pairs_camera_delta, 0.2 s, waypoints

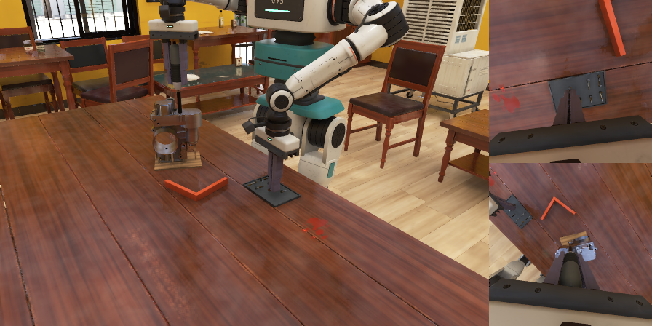R -198 -245 1109, 0 90 44, -98 -9 19, 30. L 83 65 1052, -1 88 48, -56 -40 73, 3. Base. Camera 553, 1 -90 -44

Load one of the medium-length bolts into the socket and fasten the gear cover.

R: position x=+0 y=+5 z=+3 rotation rx=-0.1 ry=-0.1 rz=+0.3 grip=-30 | L: position x=-37 y=-62 z=+19 rotation rx=+9.3 ry=+7.9 rz=+20.9 grip=-3 | base forward=+0 left=+0 turn_left=+0.0
